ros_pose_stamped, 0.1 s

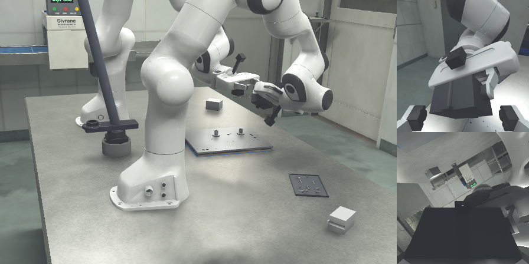R 541 -60 181, -28 94 -18, -85 -16 50, 73. L 516 -6 213, 42 -91 -5, -91 -42 0, 80. Camera -304 -1487 591, 36 88 -32, 93 -37 3
right_pose: {position: {x: 0.5407, y: -0.0596, z: 0.1811}, orientation: {x: -0.475, y: 0.602, z: 0.598, w: 0.235}}
right_gripper: {position: 0.0729}
left_pose: {position: {x: 0.5156, y: -0.0060, z: 0.2132}, orientation: {x: 0.612, y: -0.389, z: 0.580, w: 0.371}}
left_gripper: {position: 0.0800}

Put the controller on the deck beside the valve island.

right_pose: {position: {x: 0.5407, y: -0.0596, z: 0.1815}, orientation: {x: -0.475, y: 0.602, z: 0.598, w: 0.235}}
right_gripper: {position: 0.0627}
left_pose: {position: {x: 0.5147, y: -0.0049, z: 0.2133}, orientation: {x: 0.612, y: -0.389, z: 0.580, w: 0.371}}
